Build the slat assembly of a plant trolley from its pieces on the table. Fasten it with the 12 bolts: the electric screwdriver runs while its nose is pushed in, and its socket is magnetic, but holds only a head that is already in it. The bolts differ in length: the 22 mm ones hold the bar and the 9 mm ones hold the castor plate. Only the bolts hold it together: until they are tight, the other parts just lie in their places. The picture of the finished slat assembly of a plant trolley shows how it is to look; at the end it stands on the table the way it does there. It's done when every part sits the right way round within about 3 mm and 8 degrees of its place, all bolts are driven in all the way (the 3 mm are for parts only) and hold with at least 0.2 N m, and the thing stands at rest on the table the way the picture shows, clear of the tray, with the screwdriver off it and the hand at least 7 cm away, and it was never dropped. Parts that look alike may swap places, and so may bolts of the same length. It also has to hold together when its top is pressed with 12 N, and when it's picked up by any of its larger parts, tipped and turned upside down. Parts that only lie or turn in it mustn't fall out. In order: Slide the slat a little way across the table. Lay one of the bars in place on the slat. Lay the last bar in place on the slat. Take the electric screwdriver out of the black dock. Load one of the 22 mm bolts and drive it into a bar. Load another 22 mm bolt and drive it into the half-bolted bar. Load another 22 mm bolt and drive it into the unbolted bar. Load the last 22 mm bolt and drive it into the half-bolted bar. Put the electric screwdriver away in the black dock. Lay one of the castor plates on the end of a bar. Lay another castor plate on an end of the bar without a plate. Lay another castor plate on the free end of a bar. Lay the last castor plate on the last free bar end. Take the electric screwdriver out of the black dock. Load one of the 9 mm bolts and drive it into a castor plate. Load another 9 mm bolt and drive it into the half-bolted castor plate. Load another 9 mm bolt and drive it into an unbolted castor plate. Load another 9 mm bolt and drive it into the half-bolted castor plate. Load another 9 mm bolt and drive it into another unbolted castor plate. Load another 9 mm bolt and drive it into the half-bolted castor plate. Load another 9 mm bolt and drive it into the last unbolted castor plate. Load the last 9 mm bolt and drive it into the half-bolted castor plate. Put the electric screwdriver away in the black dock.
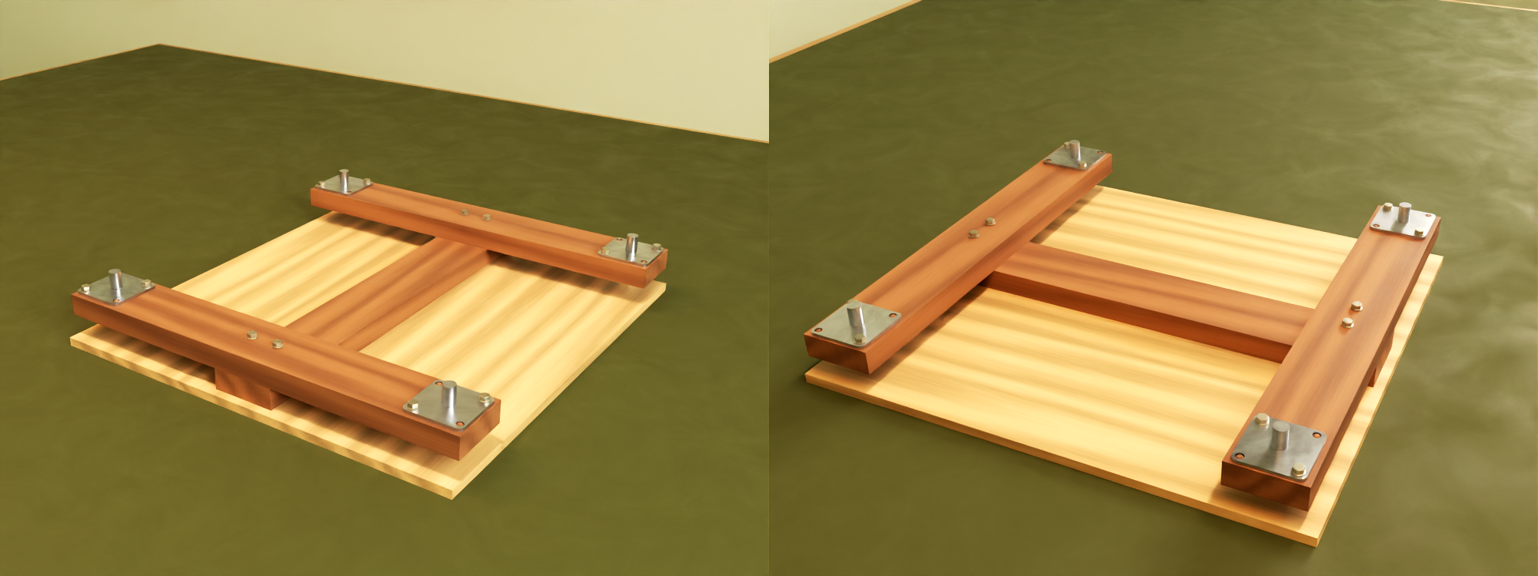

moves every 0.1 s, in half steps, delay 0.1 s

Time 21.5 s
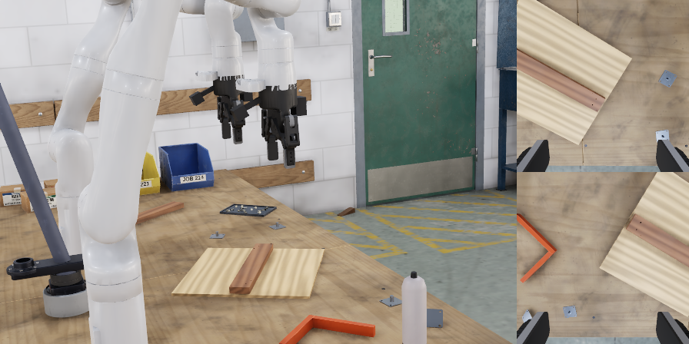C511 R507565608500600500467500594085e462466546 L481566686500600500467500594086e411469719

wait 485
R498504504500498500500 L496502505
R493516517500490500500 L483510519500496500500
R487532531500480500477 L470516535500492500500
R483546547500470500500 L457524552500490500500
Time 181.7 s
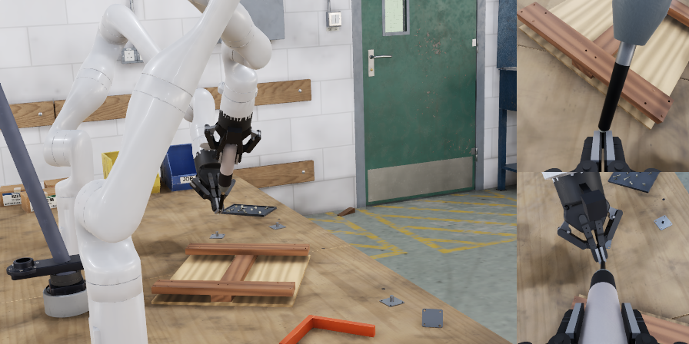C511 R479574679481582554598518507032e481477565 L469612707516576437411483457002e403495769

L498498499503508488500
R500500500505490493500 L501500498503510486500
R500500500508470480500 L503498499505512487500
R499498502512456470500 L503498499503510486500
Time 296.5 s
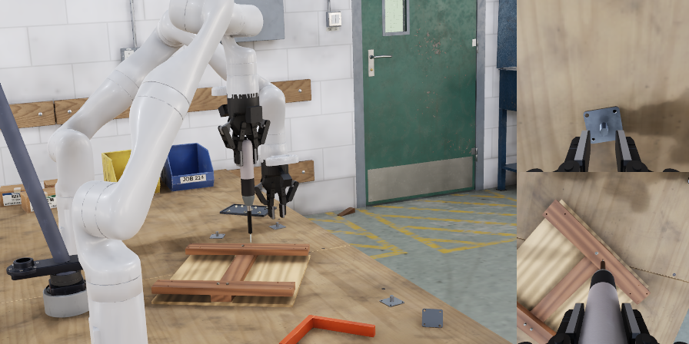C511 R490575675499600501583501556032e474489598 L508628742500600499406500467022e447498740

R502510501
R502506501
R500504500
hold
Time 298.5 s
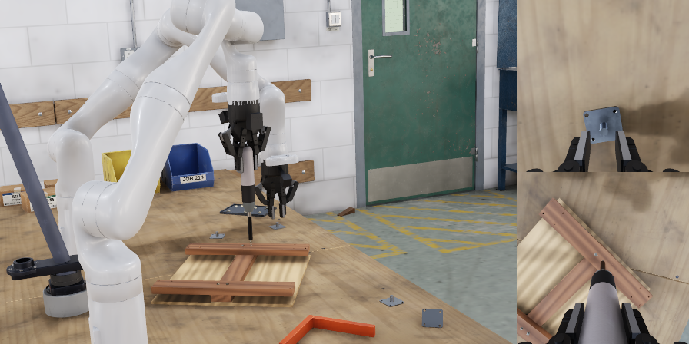C511 R490579675499600501583501556032e474489598 L508628742500600499406500467022e447498740

R500508500
R500508500
R501508498
R499508497
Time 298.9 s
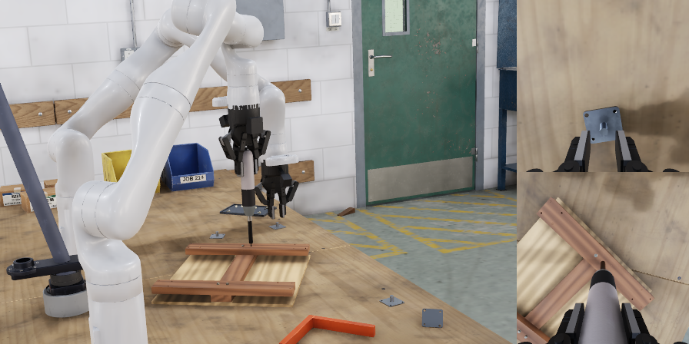C511 R490582675499600501583501556032e475490598 L508628742500600499406500467022e447498740

R499510497
R499514497
R501514498
R501514498
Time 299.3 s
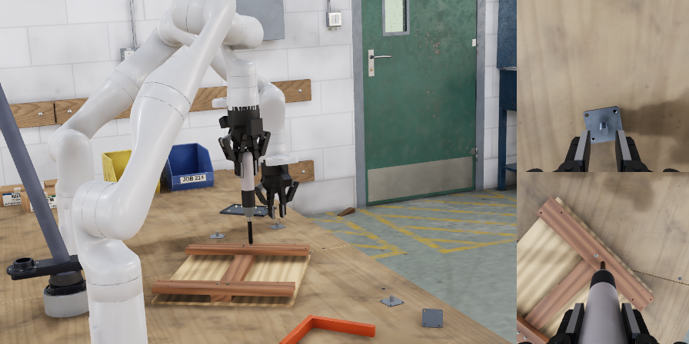C511 R490582675499600501583500556032e475489598 L508628742500600499406500467022e447498740

hold
hold
hold
hold
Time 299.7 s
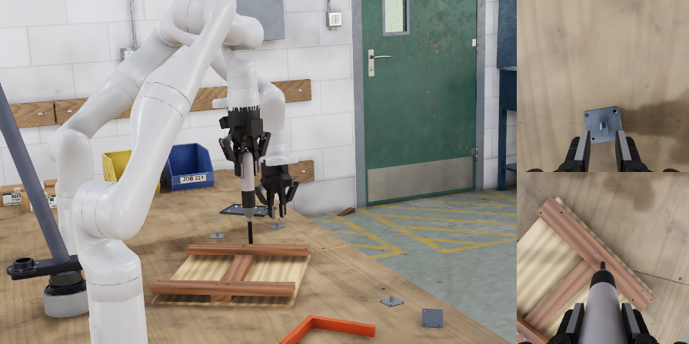C511 R490582675499600501583500556032e475490598 L508628742500600499406500467022e447498740

R499512497
hold
R501512498
hold
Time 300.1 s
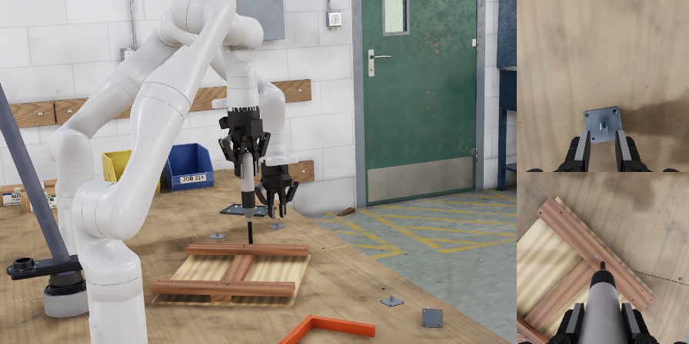C511 R490582675499600501583500556032e475489598 L508628742500600499406500467022e447498740

hold
R499512497
hold
hold
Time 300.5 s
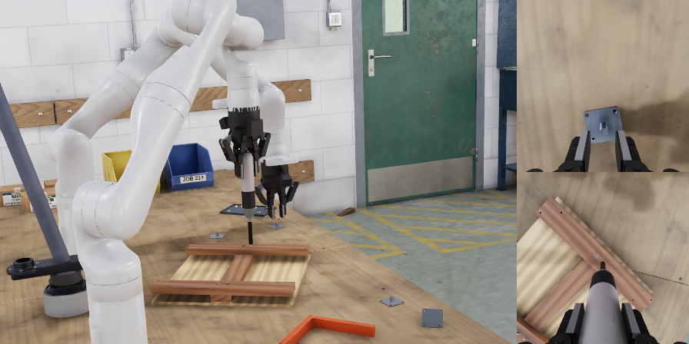C511 R490583675499600501583500556032e475489598 L508628742500600499406500467022e447498740

hold
hold
R501512498
R501514498
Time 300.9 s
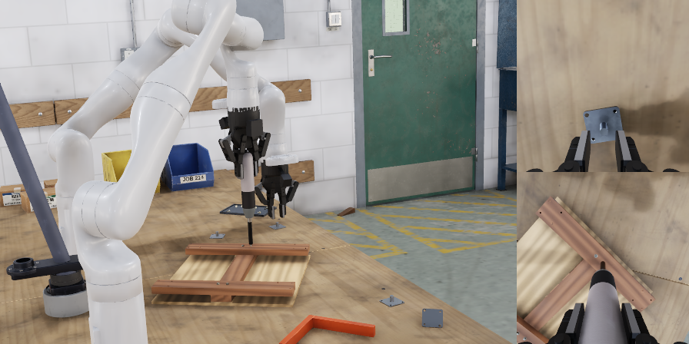C511 R490583675499600501583500556032e475489598 L508628742500600499406500467022e447498740

hold
hold
hold
hold
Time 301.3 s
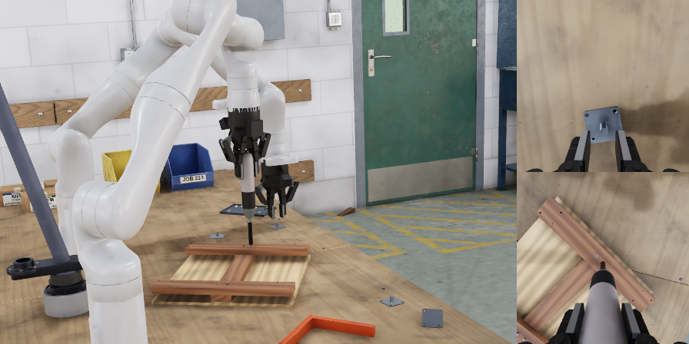C511 R490583675499600501583500556032e475490598 L508628742500600499406500467022e447498740

hold
hold
hold
hold
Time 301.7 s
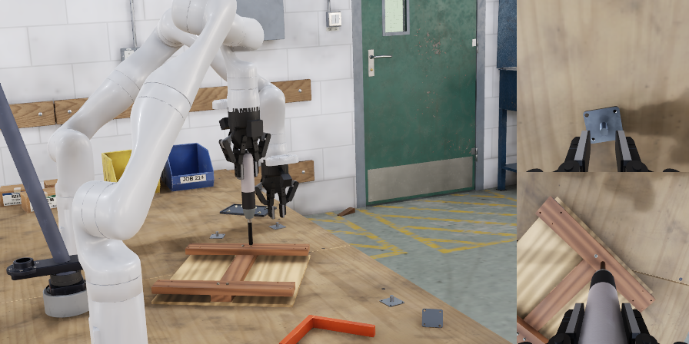C511 R490583675499600501583500556032e475490598 L508628742500600499406500467022e447498740

R499512497
hold
hold
R501512498
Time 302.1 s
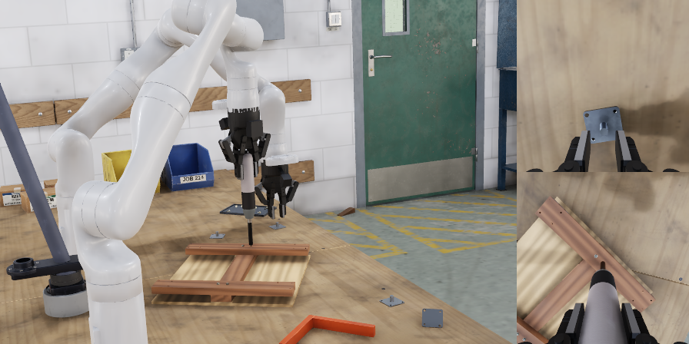C511 R490583675499600501583500556032e475489598 L508628742500600499406500467022e447498740

hold
hold
hold
R499512497
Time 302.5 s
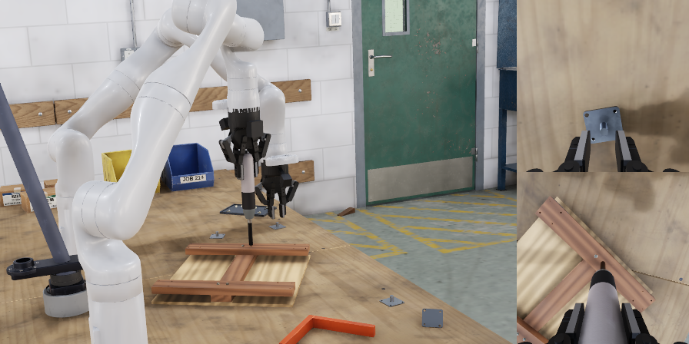C511 R490583675499600501583500556032e475490598 L508628742500600499406500467022e447498740

hold
hold
R501512498
hold
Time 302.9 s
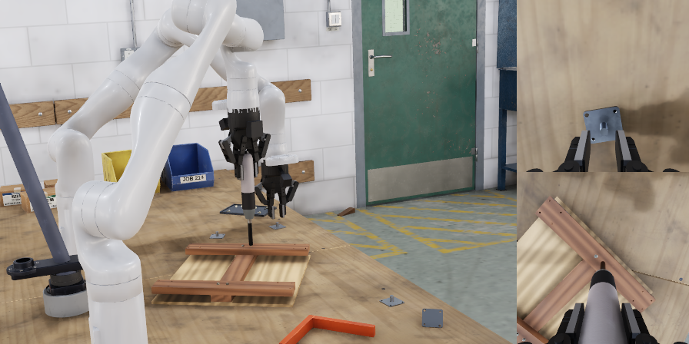C511 R490583675499600501583500556032e475489598 L508628742500600499406500467022e447498740

hold
R499514497
hold
hold
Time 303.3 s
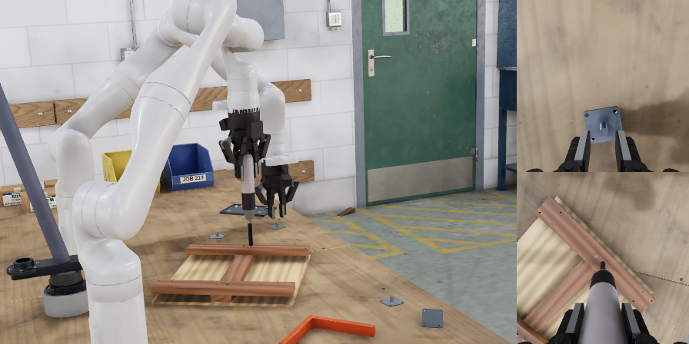C511 R490584675499600501583500556032e475489598 L508628742500600499406500467022e447498740

R500512500
hold
hold
hold
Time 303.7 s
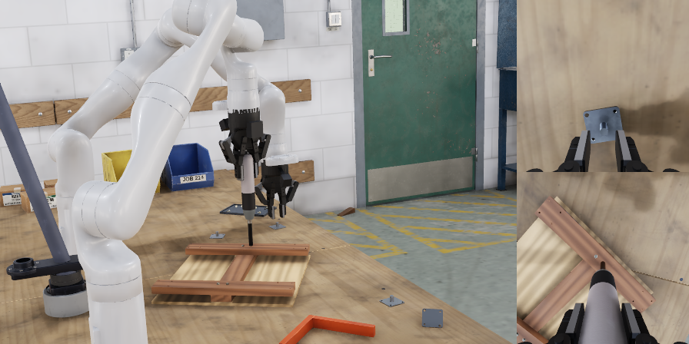C511 R490584675499600501583500556032e475490598 L508628742500600499406500467022e447498740

hold
hold
R501512498
hold
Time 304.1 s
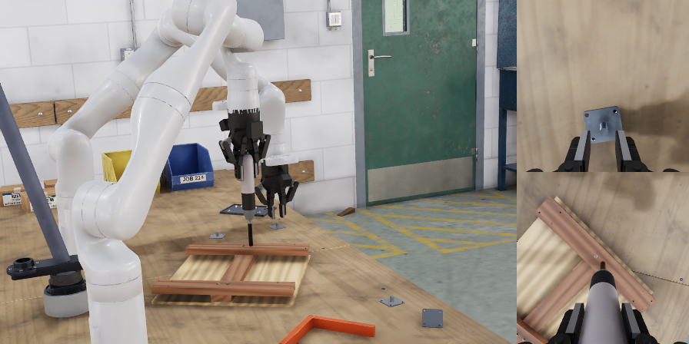C511 R490584675499600501583500556032e475490598 L508628742500600499406500467022e447498740

hold
R499512497
hold
hold
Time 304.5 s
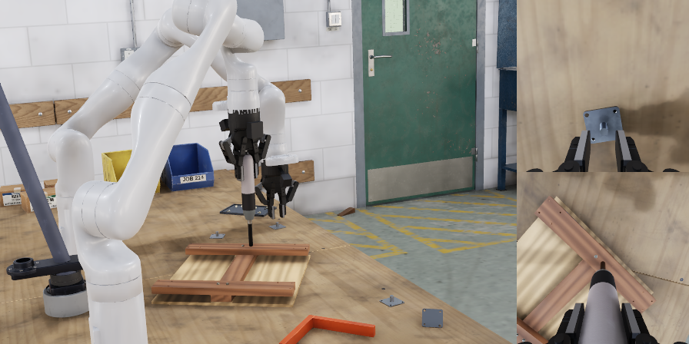C511 R490584675499600501583500556032e475490598 L508628742500600499406500467022e447498740

hold
hold
hold
hold
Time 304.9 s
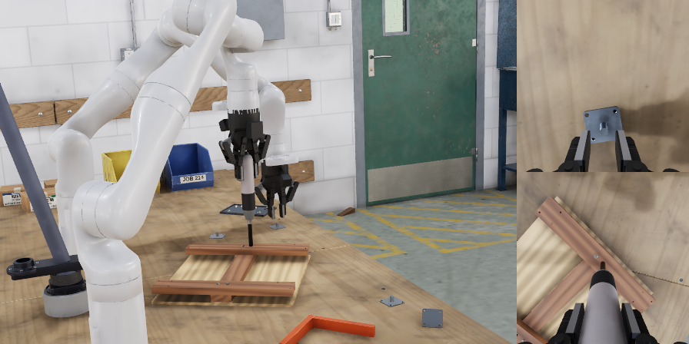C511 R489584675499600501582500557032e475490598 L508628742500600499406500467022e447498740

hold
hold
hold
hold
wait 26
